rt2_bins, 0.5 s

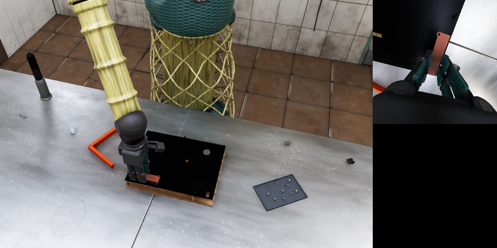R 769 -283 833, 0 0 -100, 92 -38 -1, 22. Base. Camera 1447 -223 1762, -68 9 -73, 13 99 0

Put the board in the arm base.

0 130 129 123 134 143 128 255 128 128 128
